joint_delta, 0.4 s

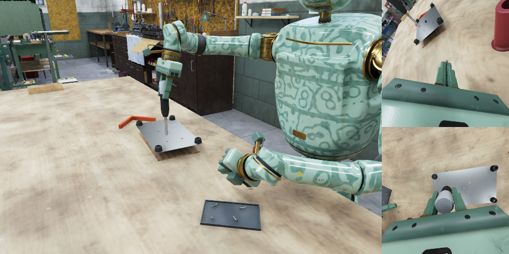R joints 102 48 -78 99 117 -113 86, 580 -256 986, 27 0 -96, 0 -100 0, 31. L joints 49 29 -41 86 120 -79 86, 532 54 821, -1 -87 -48, -63 38 -68, 2. Torso joints 239. Base. Camera 958 655 1251, -44 -82 -37, -88 48 -2

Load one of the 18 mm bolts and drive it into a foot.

R501500500500502499501469 L429488505488651590699501 B500500500
